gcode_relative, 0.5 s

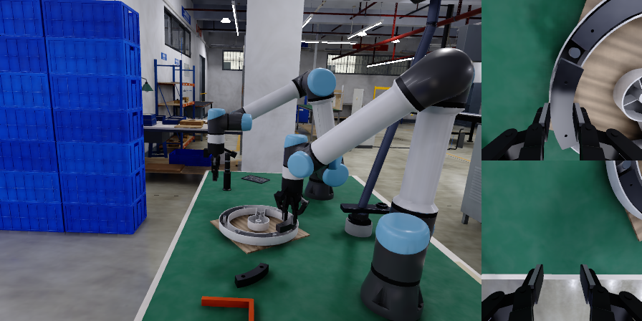R 589 -222 151, 0 0 -100, 0 100 0, 46. L 289 93 93, 1 -1 -100, 79 -61 1, 28. Camera 462 1150 542, 1 -97 -23, -100 -2 3

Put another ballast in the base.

T1 G91 G1 X0.1 Y0.0 Z0.0
T2 G91 G1 X0.1 Y-0.1 Z-5.2 A0.6 B0.1 C-0.8 S0.0
